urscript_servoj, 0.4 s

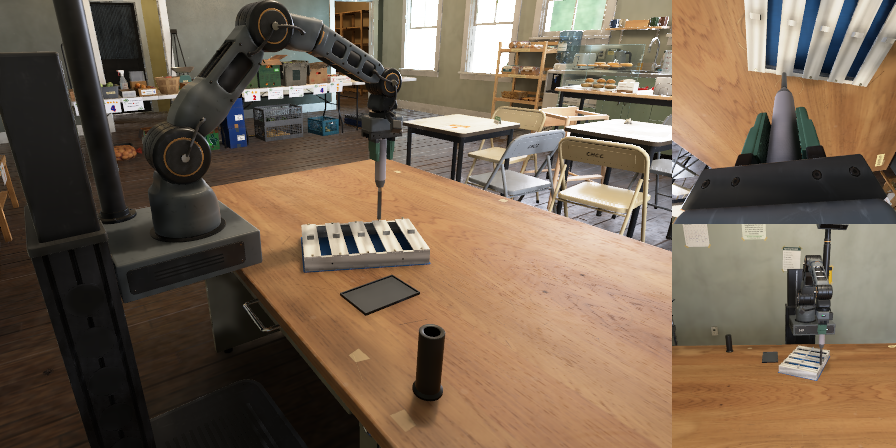R joints 2 36 82 1 62 97, 585 -15 234, 0 1 -100, -99 17 0, 30. Torso joints 510. Base. Camera -169 -914 514, 52 77 -38, 83 -56 -2
servoj([0.0347, 0.6231, 1.4346, 0.0194, 1.0891, 1.6956])
rq_move(173)
set_torso([0.510])
set_base([0.000, 0.000, 0.0000])

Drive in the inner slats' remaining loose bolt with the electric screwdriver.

servoj([0.0322, 0.6288, 1.4388, 0.0179, 1.0771, 1.6986])
rq_move(252)
set_base([0.000, 0.000, -0.0003])
